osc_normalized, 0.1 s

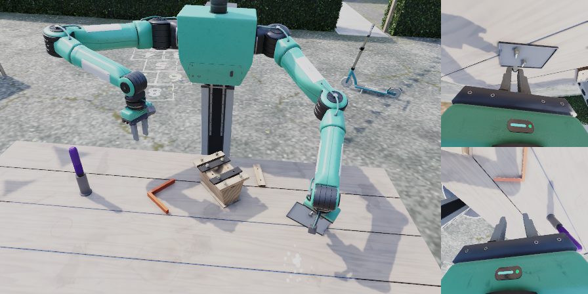R 483 -250 1011, 0 0 -100, 87 -50 0, 37. L 647 430 834, -47 21 -86, -56 -82 11, 14. Base. Camera 1412 95 1659, -81 -4 -59, -7 100 4

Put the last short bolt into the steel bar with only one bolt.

[0.000, 0.000, 0.000, 0.000, 0.000, 0.000, 0.33, -0.054, -0.099, 0.080, -0.115, 0.003, -0.069, 1.00, 0.000, 0.000, 0.000]
